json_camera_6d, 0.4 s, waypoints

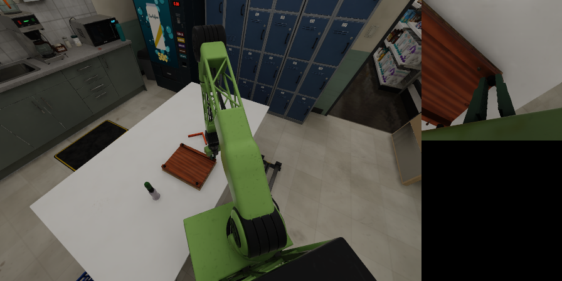R 15 127 1083, 0 64 76, 87 -37 32, 17. Base. Head -19 50. Camera 964, 0 -64 -77
{"arm": {"position": [0.015, 0.127, 1.083], "rotation": [-0.489, -0.669, 0.560, 0.872, -0.372, 0.318], "gripper": 0.017}, "base": [0.000, 0.000, 0.000], "head": [-0.335, 0.872]}

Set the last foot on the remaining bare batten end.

{"arm": {"position": [0.015, 0.130, 1.086], "rotation": [-0.489, -0.668, 0.560, 0.872, -0.372, 0.318], "gripper": 0.014}, "base": [0.000, 0.000, 0.000], "head": [-0.333, 0.872]}
